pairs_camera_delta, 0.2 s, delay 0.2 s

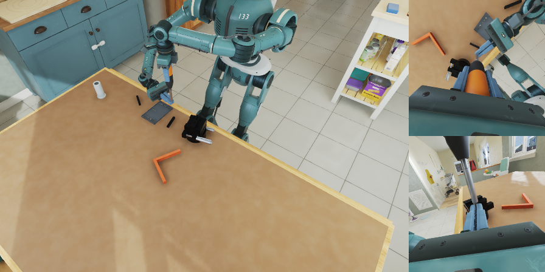R -163 -168 1278, 68 59 -43, -73 53 -43, 3. L -156 -263 1150, -1 64 77, 18 -76 63, 35. Base. Camera 1019, 0 -64 -77

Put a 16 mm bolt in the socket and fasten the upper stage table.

R: position x=+0 y=-1 z=-1 rotation rx=-0.6 ry=+0.1 rz=+0.0 grip=-3 | L: position x=+1 y=+0 z=+1 rotation rx=+0.2 ry=-22.9 rz=-27.7 grip=-10 | base forward=+0 left=+0 turn_left=+0.0
